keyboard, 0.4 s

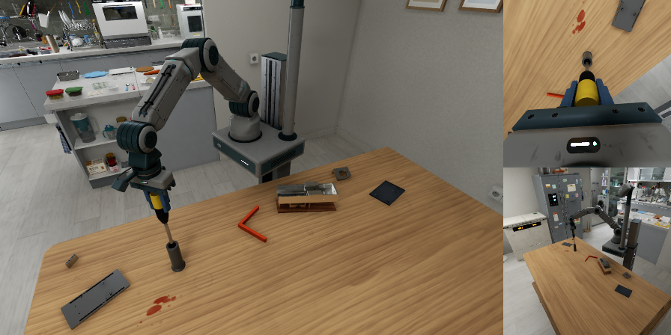R -269 521 535, 1 100 1, -94 1 33, 34. Base. Camera 811, -1 59 81, 100 2 0

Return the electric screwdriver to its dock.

> f33 x10
